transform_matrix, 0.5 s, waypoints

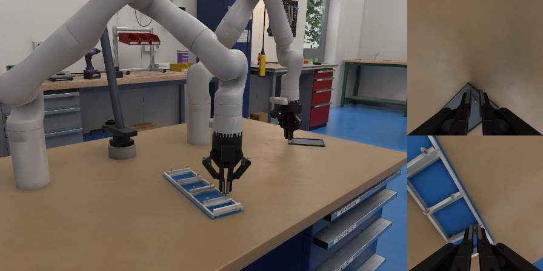R 522 14 51, -1 0 -100, 67 74 0, 5. L 310 612 44, 1 7 -100, -98 21 0, 13. Camera 1093 -584 408, -71 65 -26, 67 74 1
right matrix: -0.742 0.671 -0.008 0.522 0.671 0.742 0.001 0.014 0.006 -0.005 -1.000 0.051; gripper: 0.005
left matrix: -0.208 -0.978 0.015 0.310 -0.976 0.208 0.067 0.612 -0.069 0.000 -0.998 0.044; gripper: 0.013

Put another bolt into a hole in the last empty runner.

right matrix: -0.208 0.978 -0.008 0.526 0.978 0.208 0.003 0.015 0.004 -0.007 -1.000 0.049; gripper: 0.000
